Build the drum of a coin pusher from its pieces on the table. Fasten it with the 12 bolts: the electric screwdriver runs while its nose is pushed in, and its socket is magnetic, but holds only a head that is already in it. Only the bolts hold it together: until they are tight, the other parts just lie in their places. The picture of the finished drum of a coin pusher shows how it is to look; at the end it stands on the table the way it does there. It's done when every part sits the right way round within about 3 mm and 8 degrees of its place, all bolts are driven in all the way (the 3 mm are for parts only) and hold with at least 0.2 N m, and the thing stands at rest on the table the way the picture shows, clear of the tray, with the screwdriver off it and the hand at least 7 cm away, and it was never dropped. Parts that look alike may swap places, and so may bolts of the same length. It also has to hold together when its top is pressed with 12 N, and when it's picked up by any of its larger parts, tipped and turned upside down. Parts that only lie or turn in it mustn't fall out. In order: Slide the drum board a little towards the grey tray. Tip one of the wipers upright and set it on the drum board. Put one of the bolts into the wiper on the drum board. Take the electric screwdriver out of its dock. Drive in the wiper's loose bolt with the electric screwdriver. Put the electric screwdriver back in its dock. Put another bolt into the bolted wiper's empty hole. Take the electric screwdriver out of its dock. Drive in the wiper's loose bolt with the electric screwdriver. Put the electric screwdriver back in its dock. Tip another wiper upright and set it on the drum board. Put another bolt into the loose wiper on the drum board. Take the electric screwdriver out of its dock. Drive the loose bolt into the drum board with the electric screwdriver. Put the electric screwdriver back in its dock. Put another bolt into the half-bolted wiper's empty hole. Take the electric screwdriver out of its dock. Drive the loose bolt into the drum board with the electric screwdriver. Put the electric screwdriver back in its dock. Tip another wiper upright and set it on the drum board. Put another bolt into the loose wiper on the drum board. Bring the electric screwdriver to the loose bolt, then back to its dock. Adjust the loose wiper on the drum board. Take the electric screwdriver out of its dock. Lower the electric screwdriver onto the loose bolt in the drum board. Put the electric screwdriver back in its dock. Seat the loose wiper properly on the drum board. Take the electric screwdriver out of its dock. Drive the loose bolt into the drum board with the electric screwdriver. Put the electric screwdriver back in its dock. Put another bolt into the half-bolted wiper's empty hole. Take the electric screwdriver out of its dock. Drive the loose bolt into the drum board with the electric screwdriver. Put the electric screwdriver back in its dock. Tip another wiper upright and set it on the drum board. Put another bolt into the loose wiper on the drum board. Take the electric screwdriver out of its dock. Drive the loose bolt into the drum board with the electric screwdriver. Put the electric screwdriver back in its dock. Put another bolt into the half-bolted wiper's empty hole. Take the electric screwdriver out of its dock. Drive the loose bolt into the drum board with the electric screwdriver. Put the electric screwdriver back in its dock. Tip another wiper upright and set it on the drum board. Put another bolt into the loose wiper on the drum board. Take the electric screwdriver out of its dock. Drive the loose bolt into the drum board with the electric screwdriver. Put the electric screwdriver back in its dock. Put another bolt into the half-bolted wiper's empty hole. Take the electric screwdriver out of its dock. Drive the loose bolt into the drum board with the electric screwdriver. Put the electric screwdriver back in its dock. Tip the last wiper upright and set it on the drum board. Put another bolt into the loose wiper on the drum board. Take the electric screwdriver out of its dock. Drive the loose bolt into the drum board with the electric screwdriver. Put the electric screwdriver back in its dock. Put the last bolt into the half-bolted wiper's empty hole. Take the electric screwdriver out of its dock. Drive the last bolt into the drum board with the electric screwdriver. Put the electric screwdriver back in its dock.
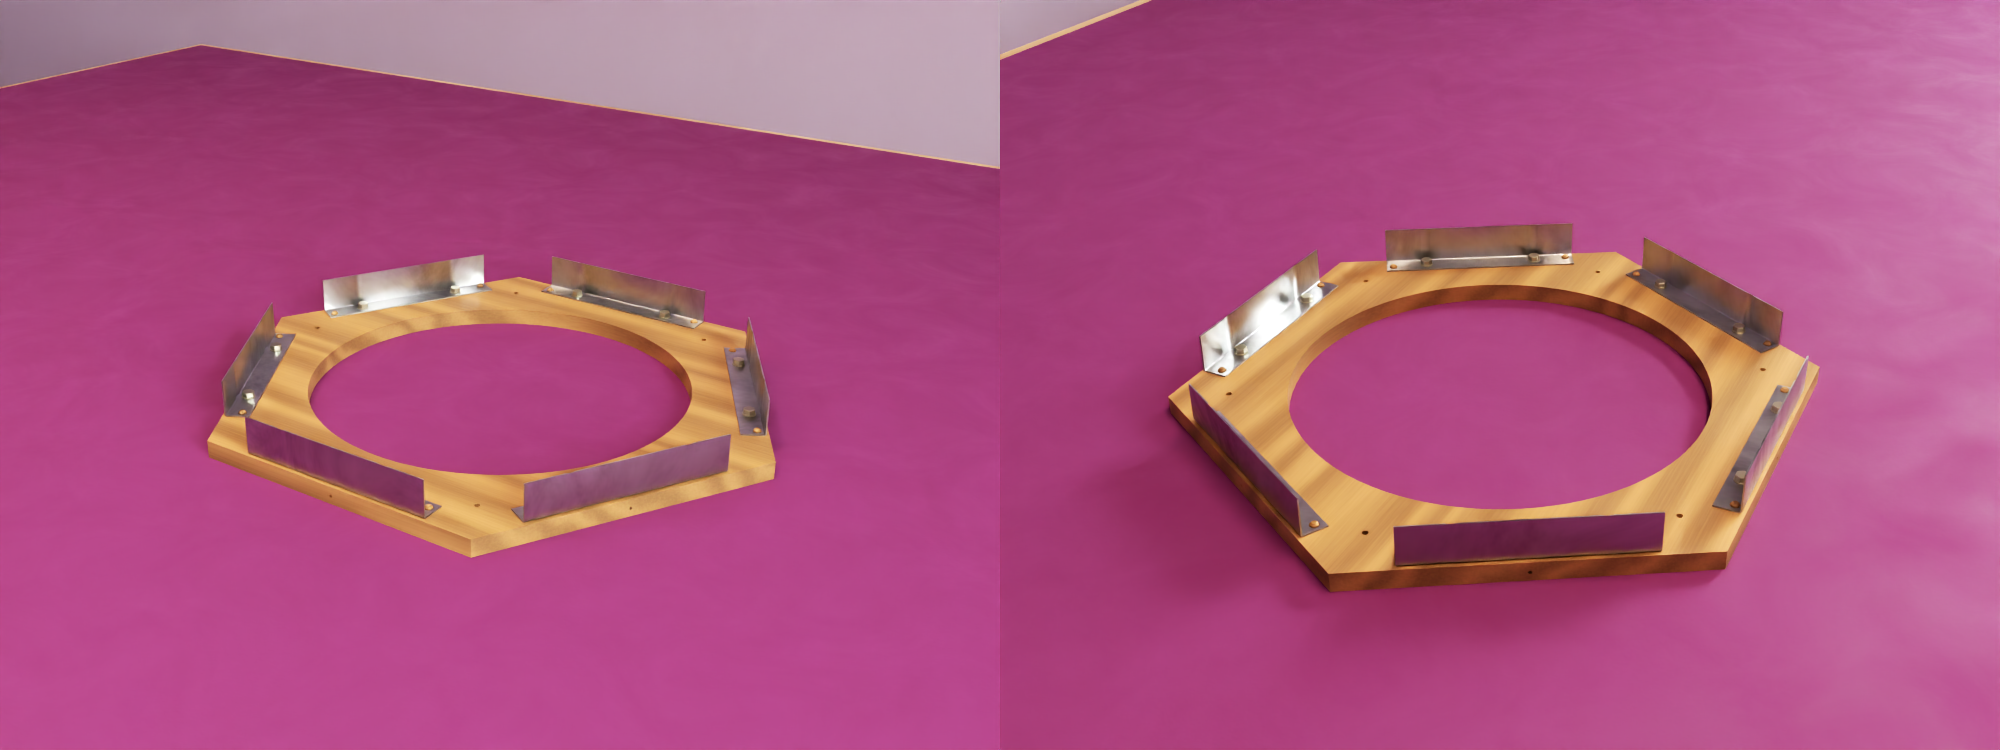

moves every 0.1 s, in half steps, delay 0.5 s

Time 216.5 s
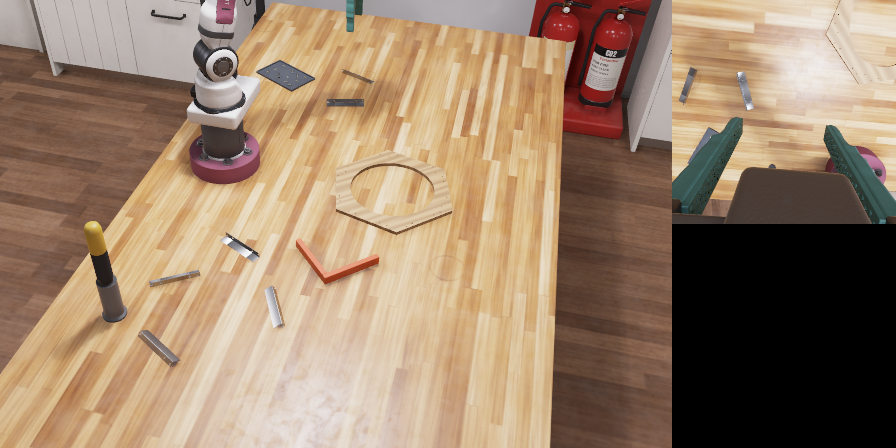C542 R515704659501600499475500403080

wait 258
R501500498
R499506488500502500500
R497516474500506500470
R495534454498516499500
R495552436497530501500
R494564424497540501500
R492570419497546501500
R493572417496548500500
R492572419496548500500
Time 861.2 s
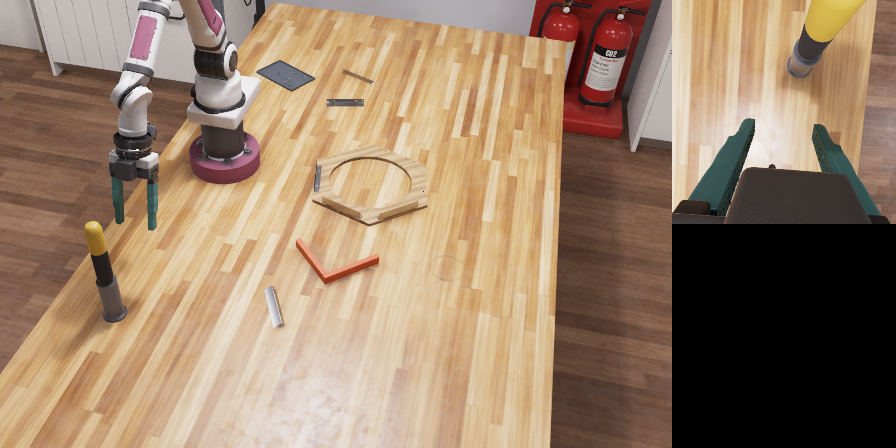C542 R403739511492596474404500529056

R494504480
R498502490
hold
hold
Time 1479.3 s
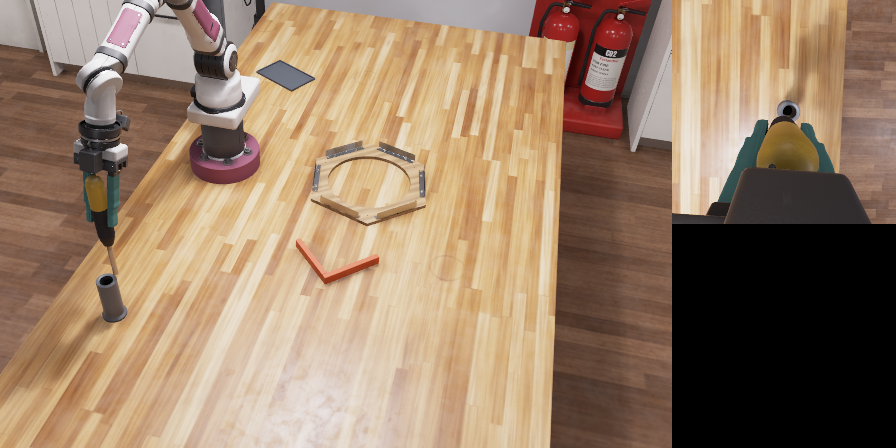C542 R402720496490595472404498528031

R590504567504448500500
R589506569505448498500
R589506569505448498500
R587506570503448499500
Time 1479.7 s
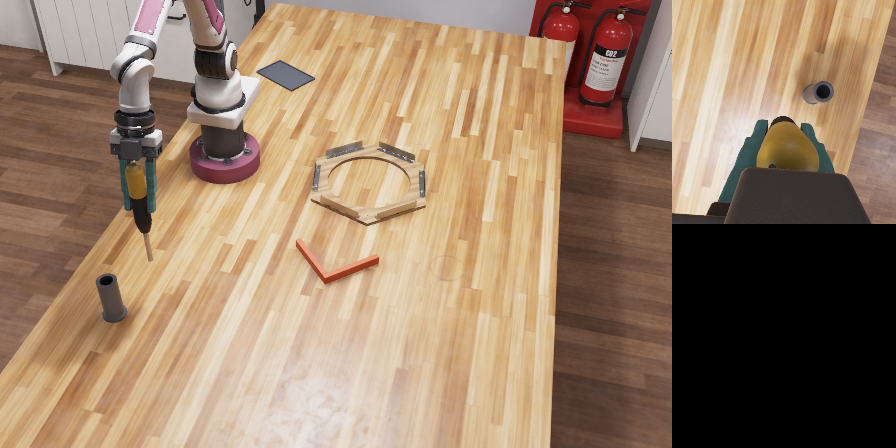C542 R419721507498596472400498501031

R587506570503450499500
R587506568504450497500
R587506568504448497500
R588506571503448499500
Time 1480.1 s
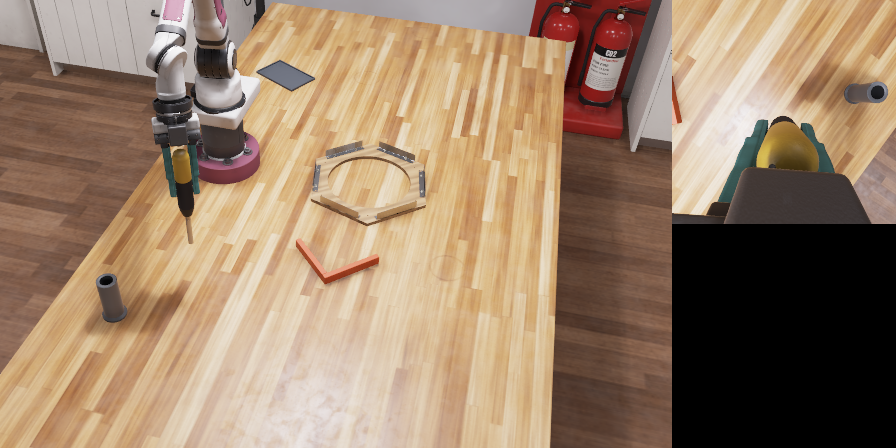C542 R437723521507597475406498465031

R587504572503448499500
R585504573504450497500
R583506572502450496500
R583506572502450496500
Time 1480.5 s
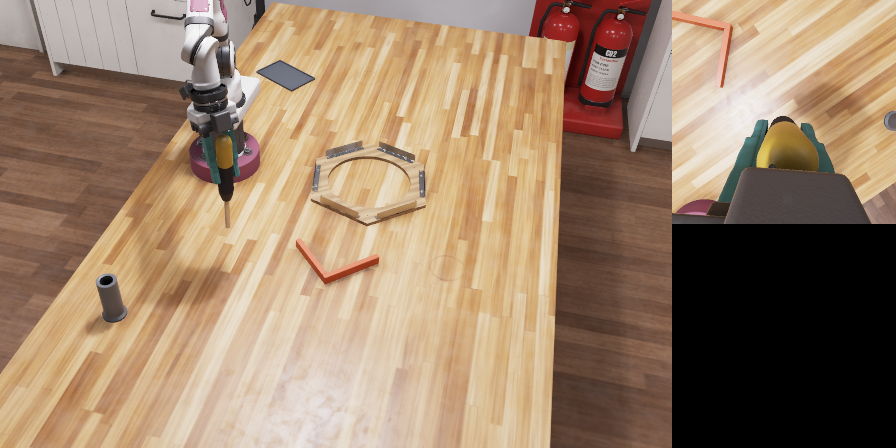C542 R455724534515597480424498435031

R582506574504448497500
R580506573504448497500
R581506576502450496500
R583506577502450496500
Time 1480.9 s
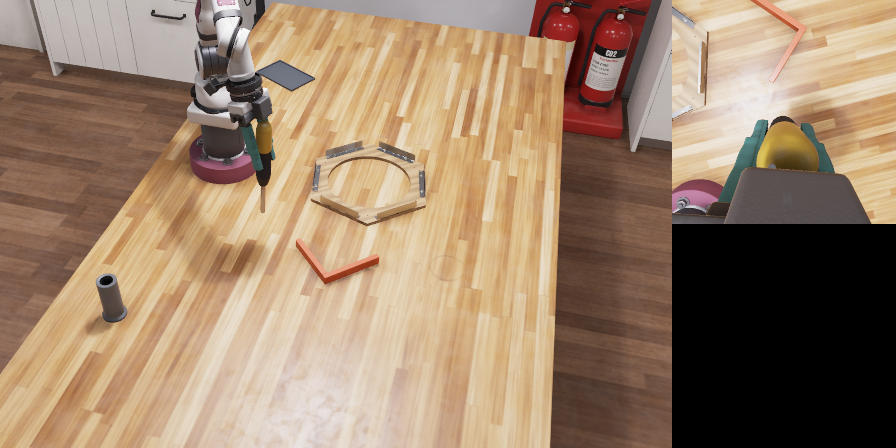C542 R472726549521597487451499413031

R582506579502450496500
R580506578504448497500
R580506578504448497500
R580508578504450495500
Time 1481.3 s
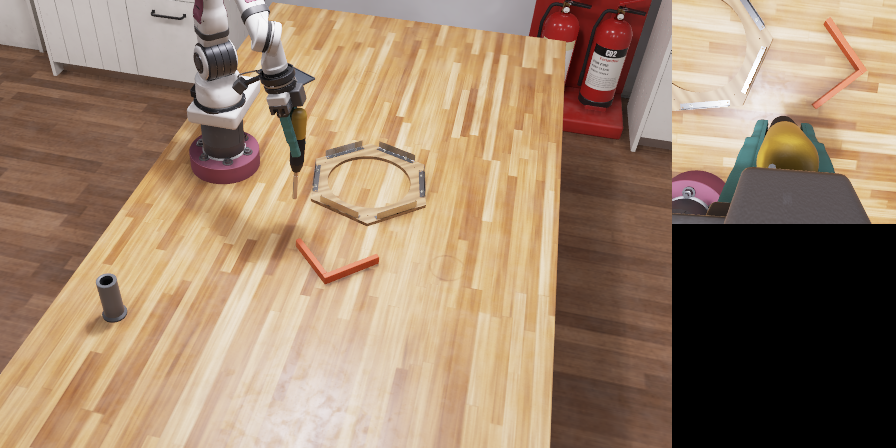C542 R489727564524597496485499401031

R582508579503450495500
R580506578503448495500
R578506579503448495500
R578506579504450495500
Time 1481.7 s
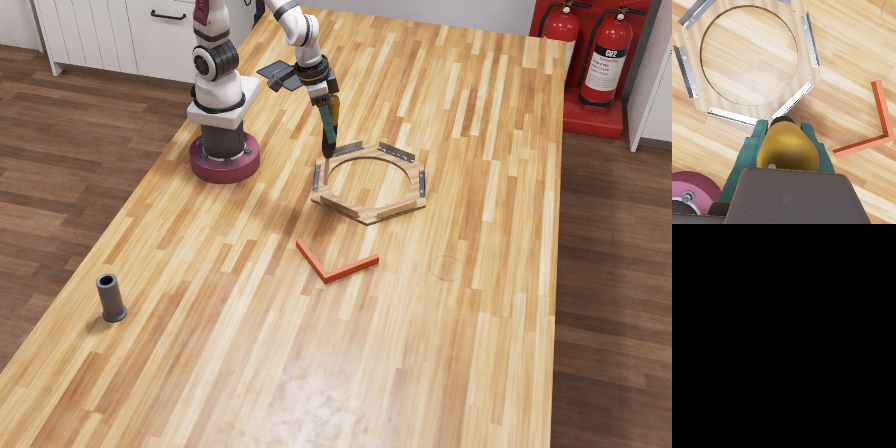C542 R506729579524597505521500402031

R578506579503452495500
R578508579503454495500
R576510578503458495500
R569510575504468497500
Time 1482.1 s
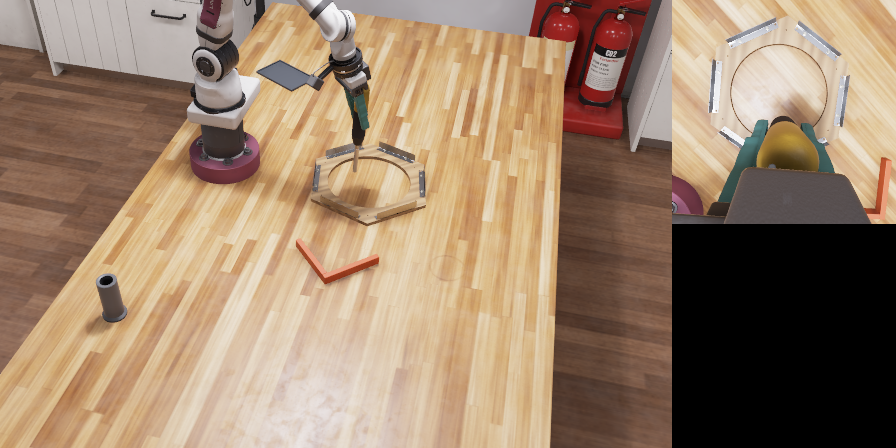C542 R522731595522597514554500416031

R558510565502482496500
R537514544
R518520524
R507516508
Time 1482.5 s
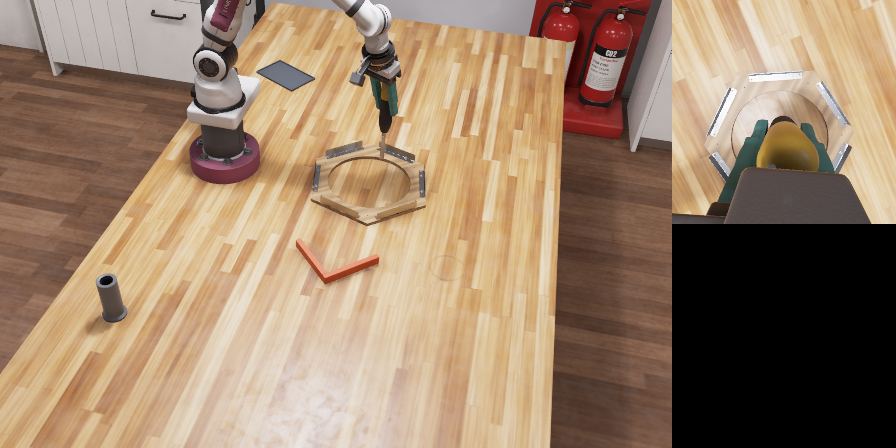C542 R536733610518596521576500435031

R501506503502500501500
hold
hold
hold
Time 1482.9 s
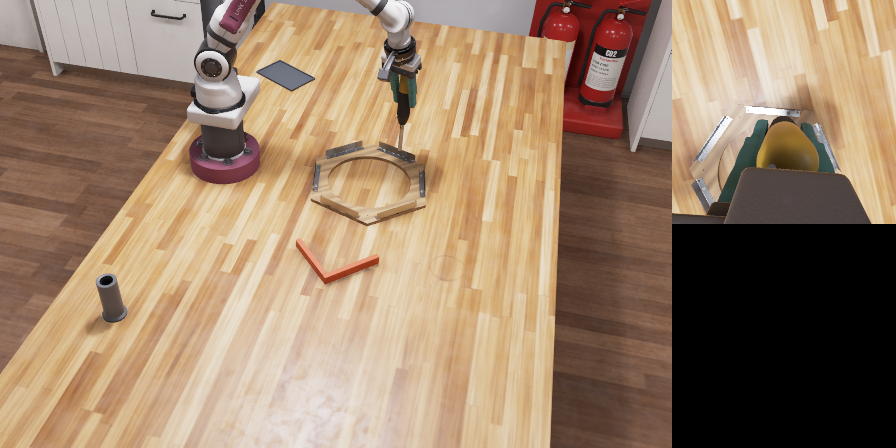C542 R546737621517596523583499444031

hold
hold
hold
hold
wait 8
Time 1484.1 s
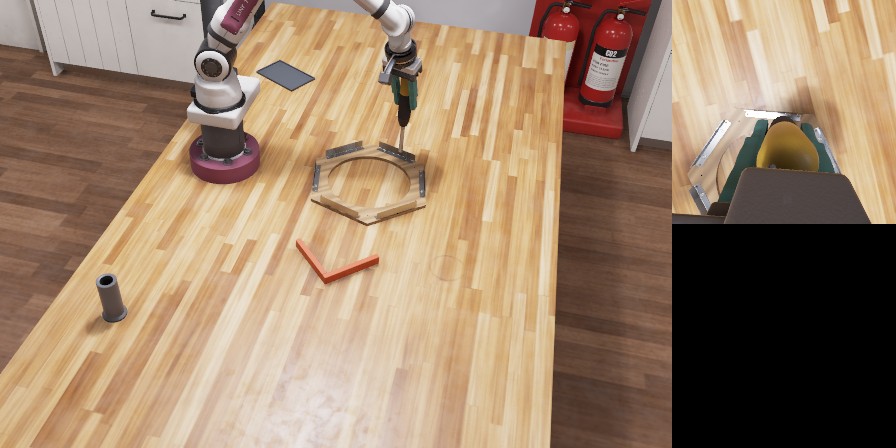C542 R546738622517596524583500444031

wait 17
R503500499
R510506498
R520518496
R521520497
R514512498
hold
hold
hold
hold
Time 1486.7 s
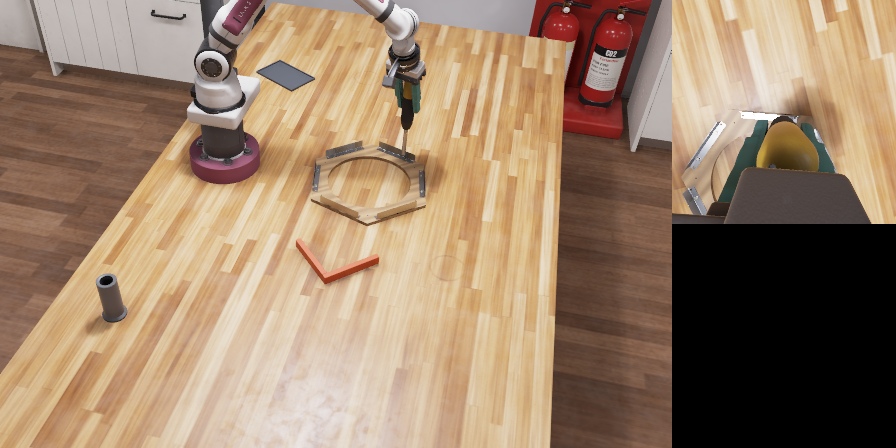C542 R549741621516596524583500444031

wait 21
R502498501499500502500
hold
hold
hold
hold
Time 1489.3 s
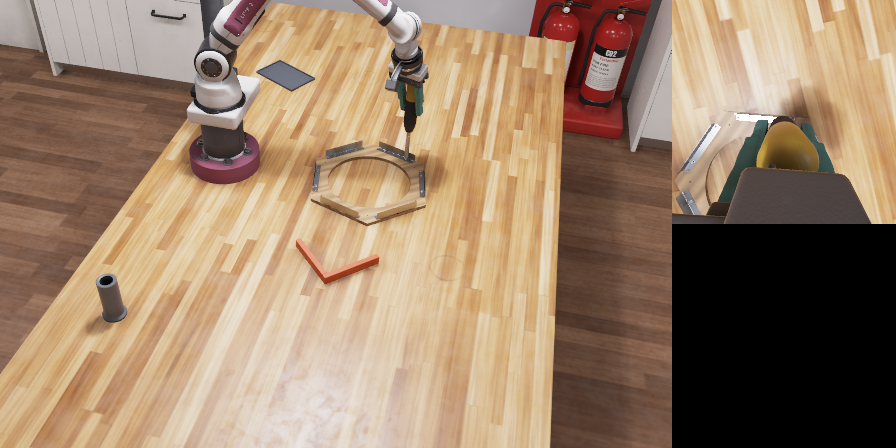C542 R550741621517596524583500444031

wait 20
R500500500
R500504500
R500506500
hold
hold
hold
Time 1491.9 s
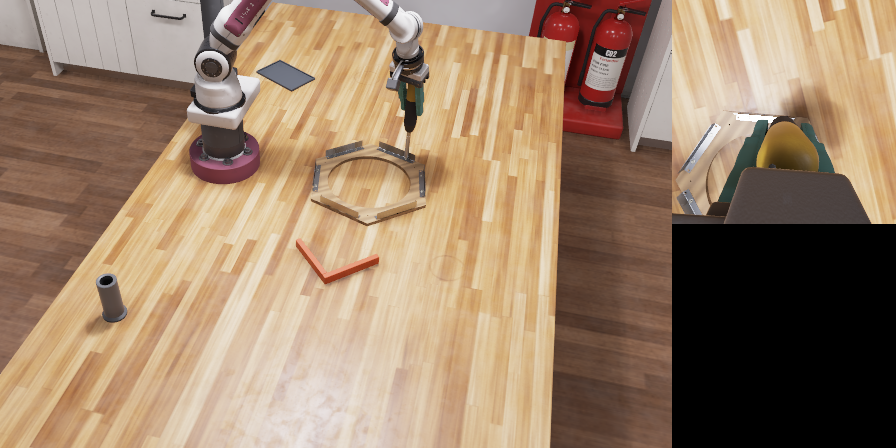C542 R550741621516596523583500444031

hold
R500500500
hold
hold
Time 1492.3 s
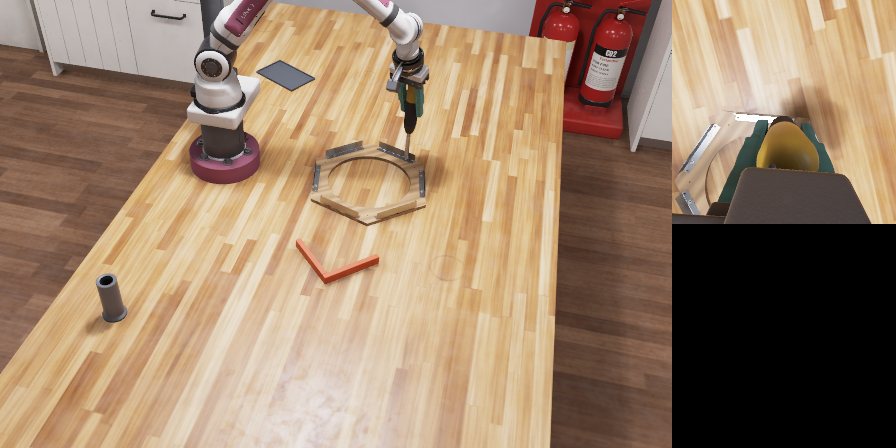C542 R550742621516596524583500444031

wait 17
R500502500
R500504500
R500506500
R500508500
R500508500
hold
hold
R500506500
hold
hold
hold
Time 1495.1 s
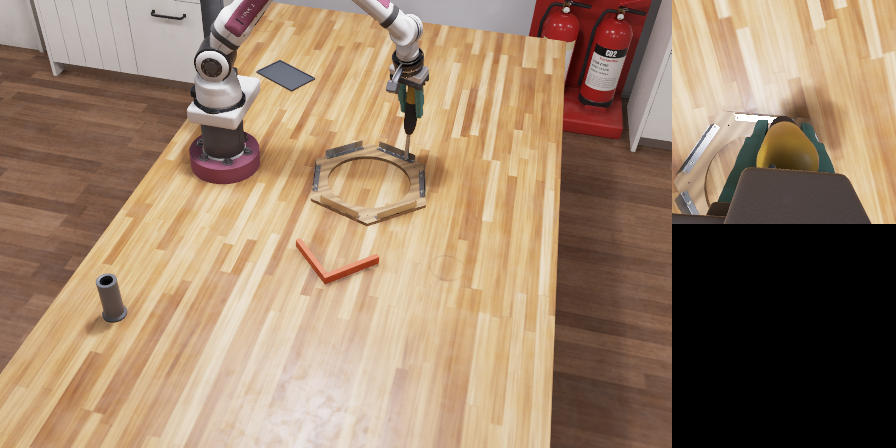C542 R550743621516596524583500444031

hold
R500506500
hold
hold
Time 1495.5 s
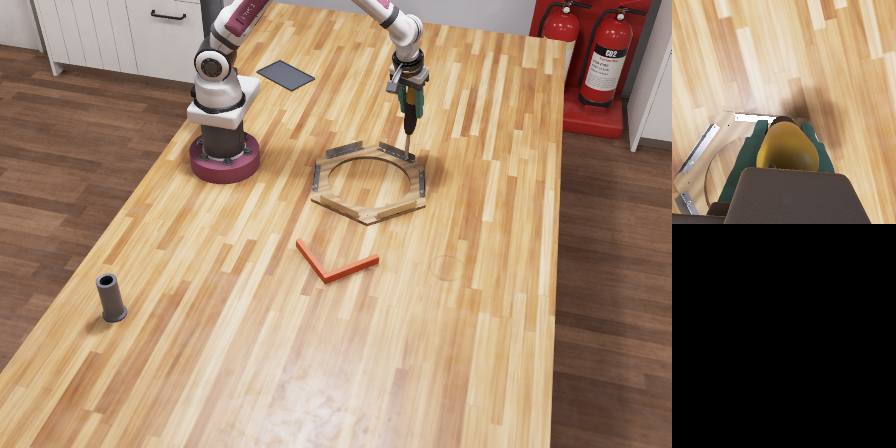C542 R550743621516596524583500444031

hold
hold
hold
hold
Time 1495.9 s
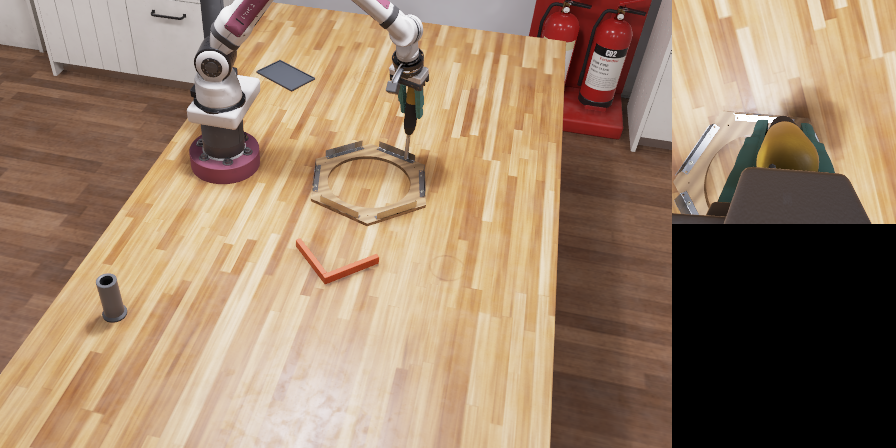C542 R550743621516596524583500444031

R499506502
hold
hold
R500506500
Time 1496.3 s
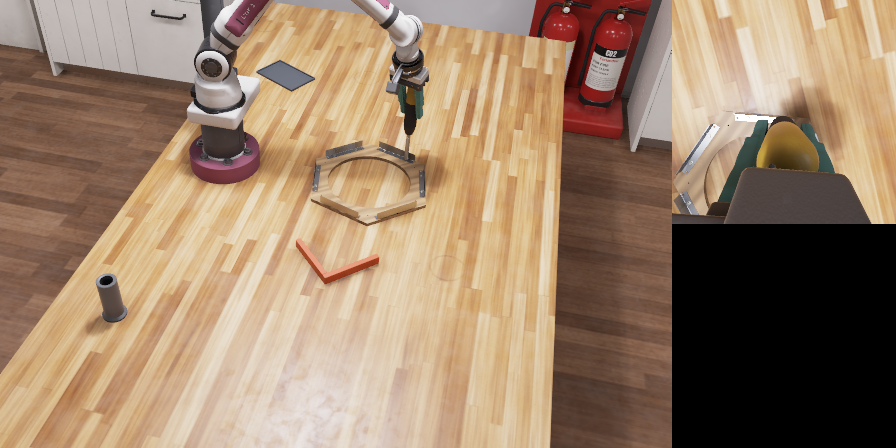C542 R550743621516596524583500444031

hold
hold
hold
hold
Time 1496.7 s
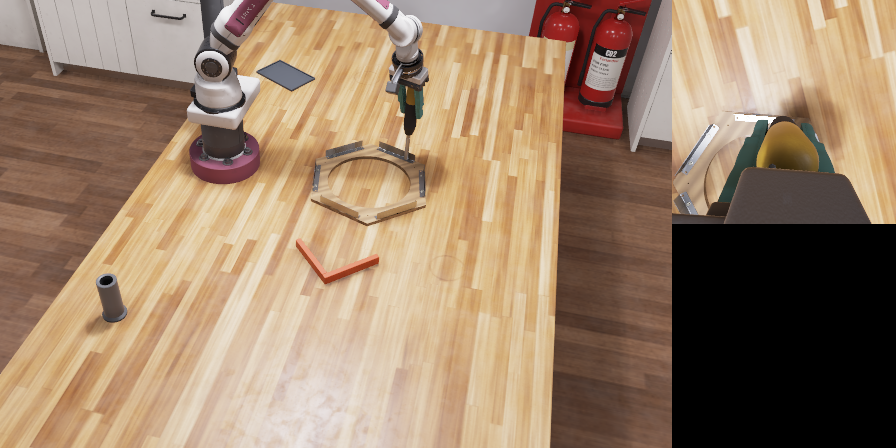C542 R550743621516596523583500444031

hold
hold
hold
R500506500
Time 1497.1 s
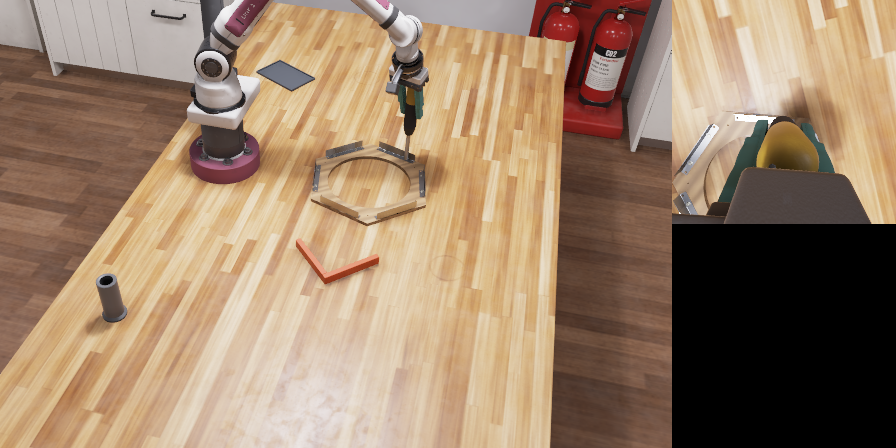C542 R550744621516596524583500444031

hold
hold
hold
hold
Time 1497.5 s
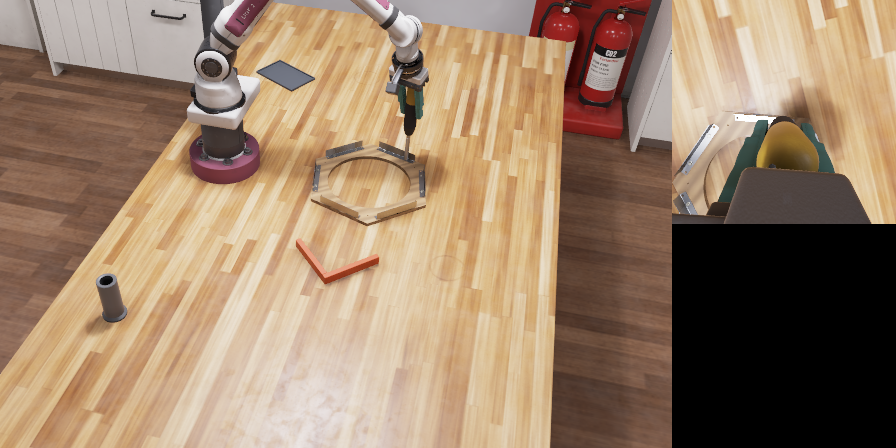C542 R550744621516596524583500444031

hold
hold
hold
hold
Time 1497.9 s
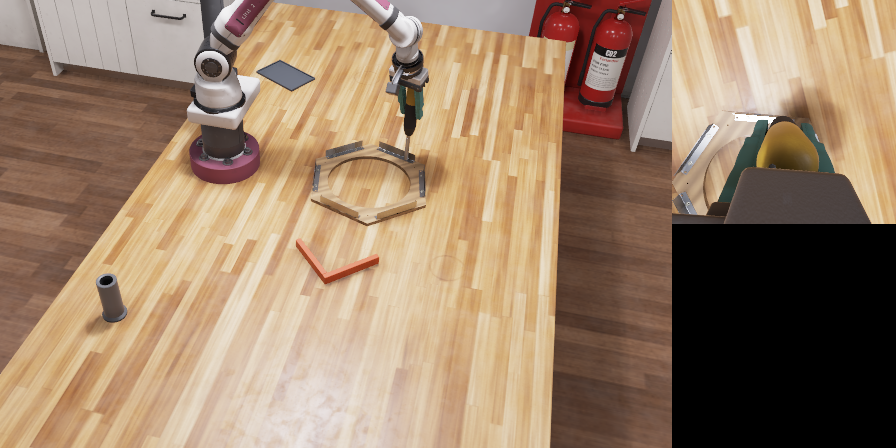C542 R550744621516596524583500444031

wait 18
R503506499501500503500
R504508495505500504500
R508508493506500507500
R509506491507502508500
R509506491509502509500
R509508491508500511500
R511508492508500511500
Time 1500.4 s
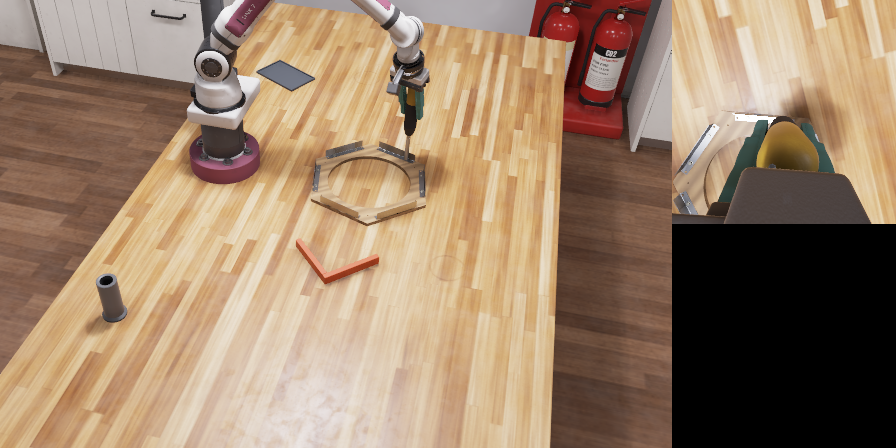C542 R551744621515596524583502444031

R511508492508500511500
R509508491508500511500
R508510493508502511500
R508510493506502510500
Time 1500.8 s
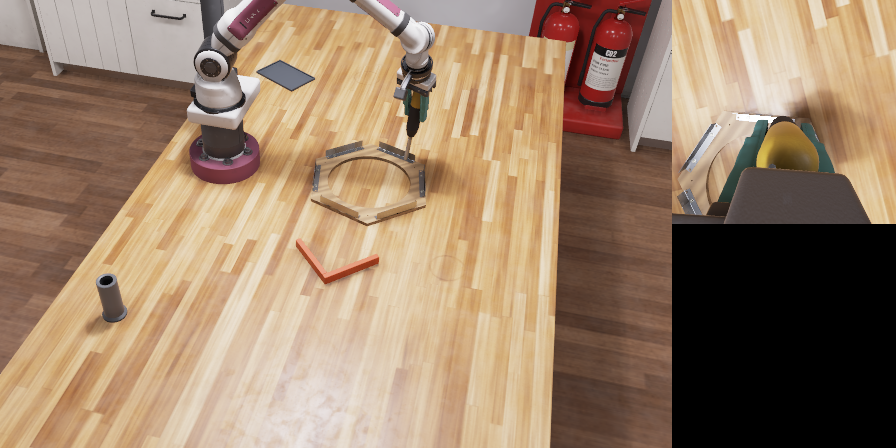C542 R553744619508595531583511445031

R507508494506500507500
R505508494506500507500
R505510494506500507500
R505510494507500508500
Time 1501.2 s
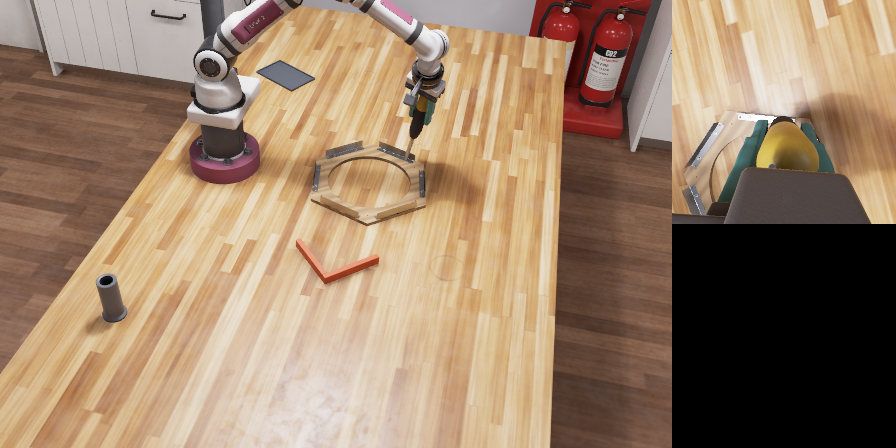C542 R555744617501593537581521445031

R507510494505500509500
R506510496505500509500
R504510495506500507500
R504510495506500507500
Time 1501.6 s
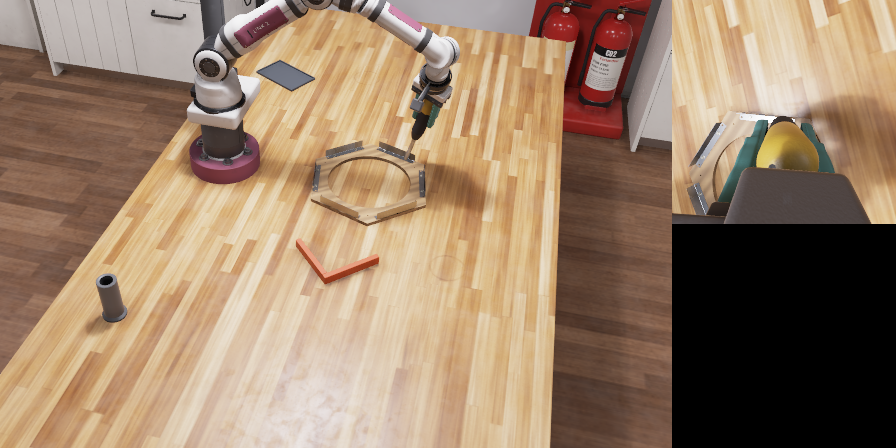C542 R557745615496591541580527447031

R504510495506500507500
R504510495506500507500
R504510495504502506500
R504510497504502506500
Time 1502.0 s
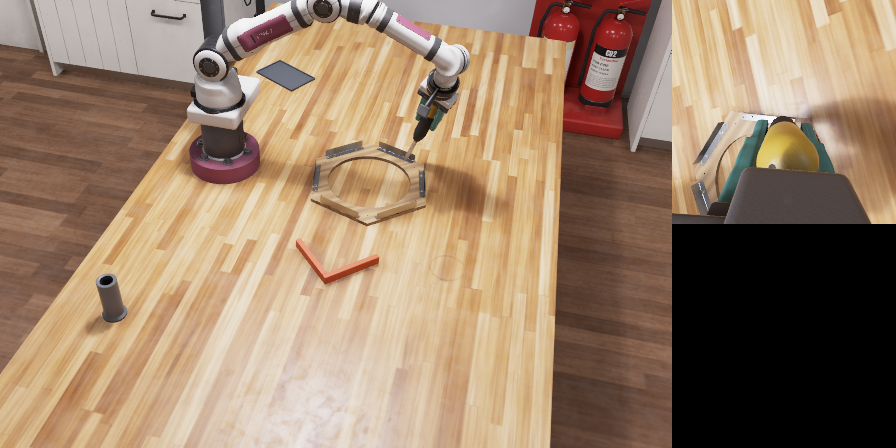C542 R558746614491589545578534448031

R504510497504500506500
R504508497504500506500
R501506498503500504500
R500504500
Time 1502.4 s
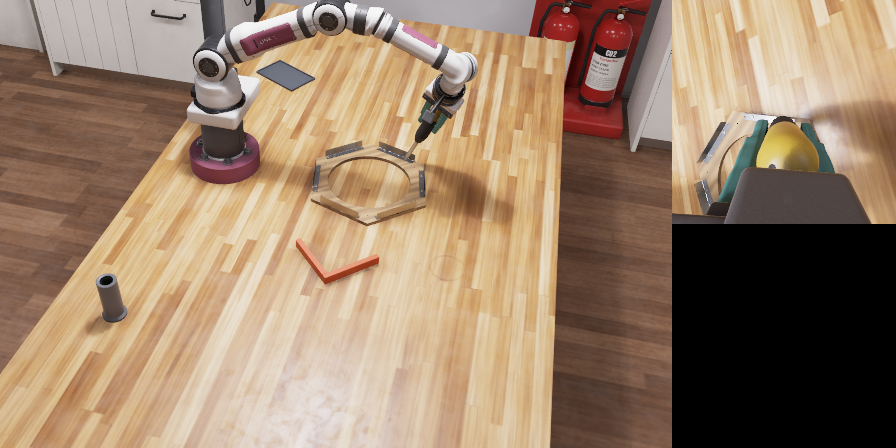C542 R560746613488587548577539449031

R501500498
R502496496
R502492496
R504488495
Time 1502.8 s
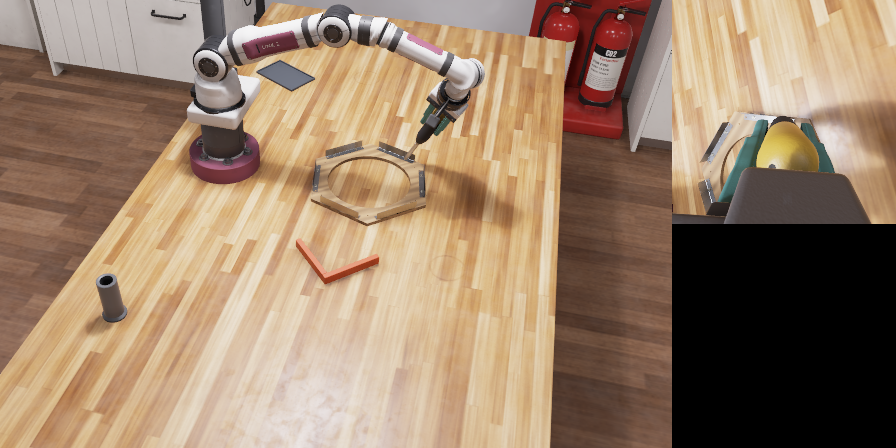C542 R561747612485585551575543450031

R507482494
R507480494
R505482494
hold
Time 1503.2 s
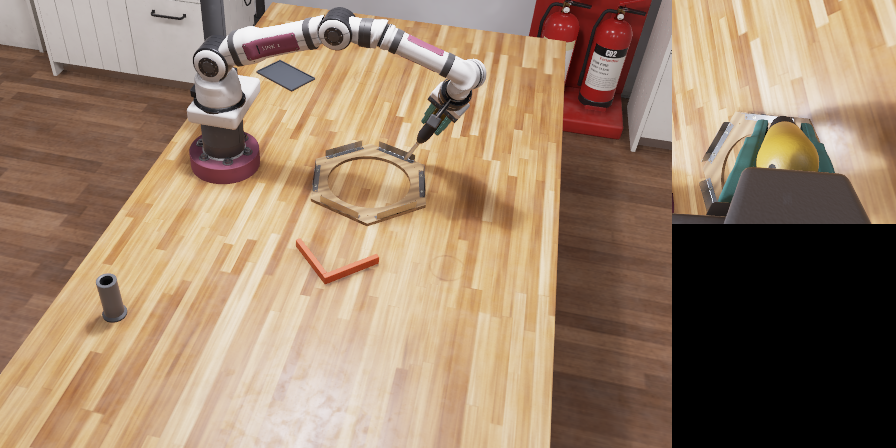C542 R561746611485585551575544450031

hold
hold
hold
hold
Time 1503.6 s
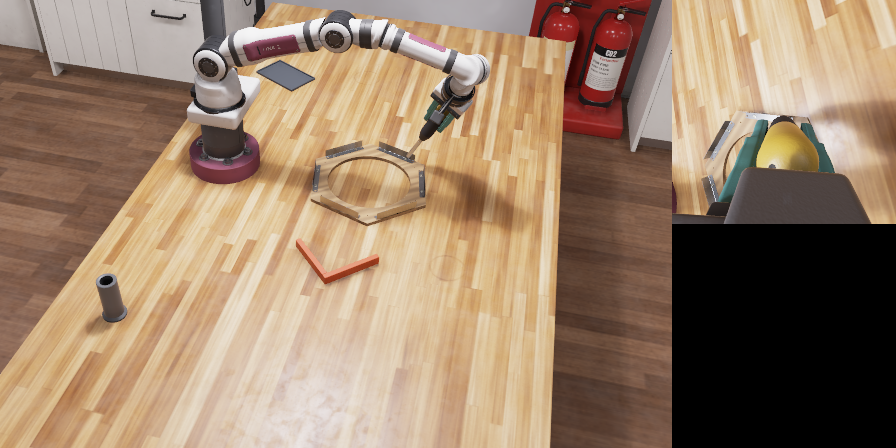C542 R562743610485585550575543450031

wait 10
R499492497
R498484490
R487478476500502500500
R468480460499504502500
R449482449496512503500
R438484444492520503500
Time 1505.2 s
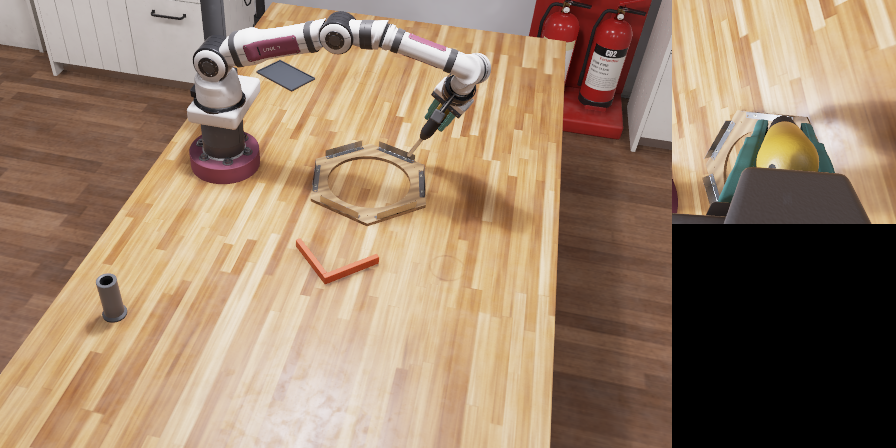C542 R562742610485585551575543450031

R428486442489528504500
R419486437488534507500
R414486433488538507500
R413486430488542507500
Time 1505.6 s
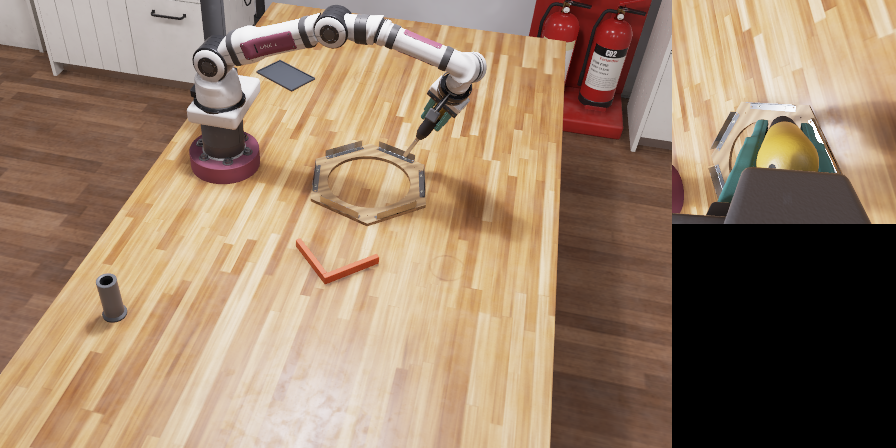C542 R557738603487585551573543446031

R413484432487544509500
R413484432487544509500
R411488431487544509500
R409486430489546510500
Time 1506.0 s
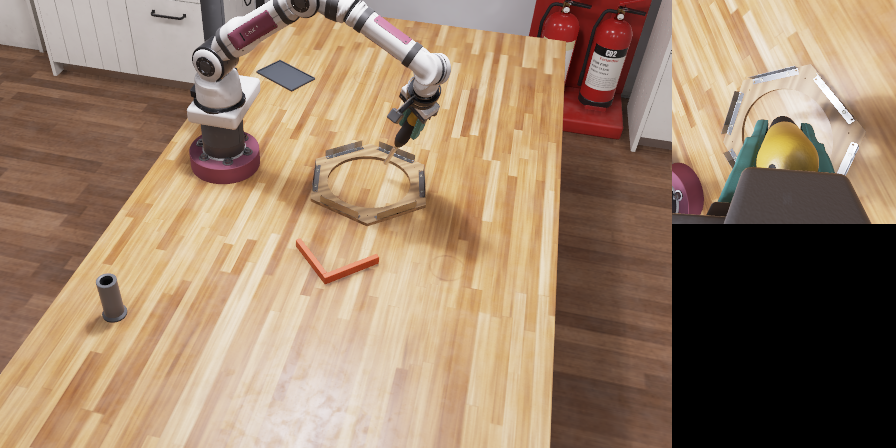C542 R541736590496589546557539428031

R409486430489546510500
R408484432488546507500
R408486432488546507500
R405486433489548508500
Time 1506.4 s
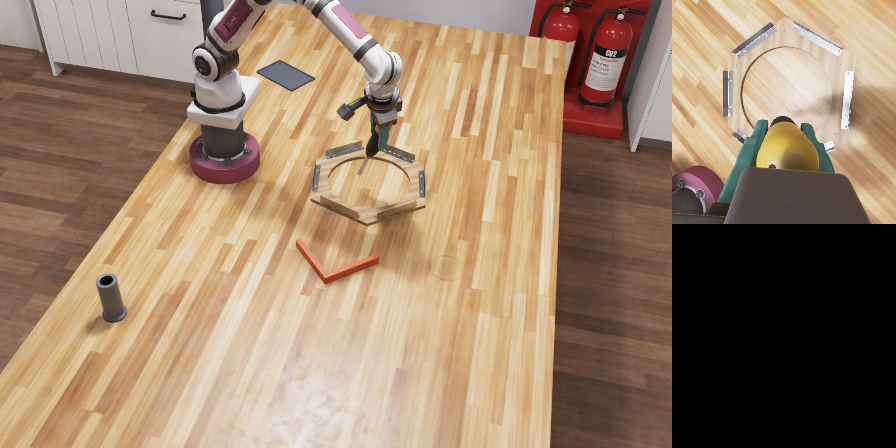C542 R523733576506592538529534411031

R408488432489548508500
R410488433489548508500
R408488432489546508500
R407488434489548508500
